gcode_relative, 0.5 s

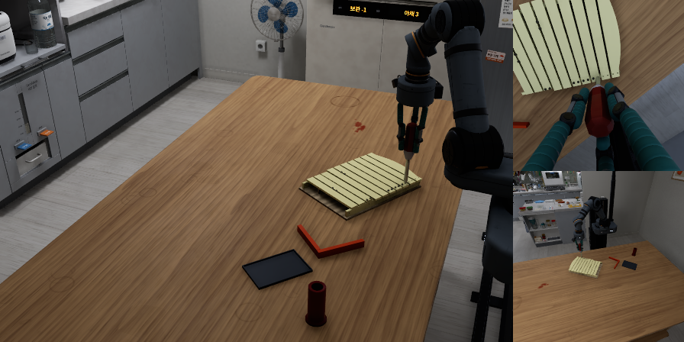R 393 -329 159, 0 -2 -100, -4 -100 2, 32. Base. Camera 192 1249 945, 34 -80 -49, -92 -39 -2

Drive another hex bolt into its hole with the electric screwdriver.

G91 G1 X0.0 Y-0.1 Z-7.6 A0.0 B0.0 C0.0 S19.8
